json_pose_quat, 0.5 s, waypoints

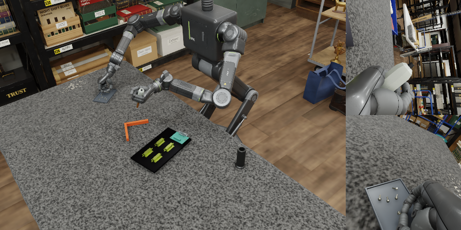R 529 -349 15, 6 20 -98, 95 -31 0, 0, tips 18 40 105, 20 53 107, 7 43 68, -10 40 60, -21 40 55. L 595 65 257, 81 -51 30, -59 -69 42, 0, tips 35 -64 102, 20 -39 66, 6 -38 66, -10 -34 62, -22 -32 59. Base. Camera 1222 1295 1155, -46 -64 -61, -78 62 -5
{"right": {"position": [0.529, -0.349, 0.015], "rotation": [0.061, -0.806, -0.583, -0.084], "gripper": 0.000, "thumb": [0.018, 0.040, 0.105], "index": [0.020, 0.053, 0.107], "middle": [0.007, 0.043, 0.068], "ring": [-0.010, 0.040, 0.060], "little": [-0.021, 0.040, 0.055]}, "left": {"position": [0.595, 0.065, 0.257], "rotation": [0.392, 0.590, -0.032, 0.705], "gripper": 0.000, "thumb": [0.035, -0.064, 0.102], "index": [0.020, -0.039, 0.066], "middle": [0.006, -0.038, 0.066], "ring": [-0.010, -0.034, 0.062], "little": [-0.022, -0.032, 0.059]}, "base": [0.000, 0.000, 0.000]}

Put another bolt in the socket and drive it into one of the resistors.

{"right": {"position": [0.529, -0.349, 0.032], "rotation": [0.061, -0.805, -0.584, -0.084], "thumb": [0.019, 0.050, 0.099], "index": [0.021, 0.043, 0.101], "middle": [0.007, 0.044, 0.063], "ring": [-0.010, 0.042, 0.056], "little": [-0.022, 0.042, 0.051]}, "left": {"position": [0.596, 0.065, 0.257], "rotation": [0.392, 0.592, -0.031, 0.703], "thumb": [0.034, -0.065, 0.102], "index": [0.021, -0.048, 0.059], "middle": [0.005, -0.047, 0.059], "ring": [-0.010, -0.041, 0.055], "little": [-0.023, -0.041, 0.048]}}
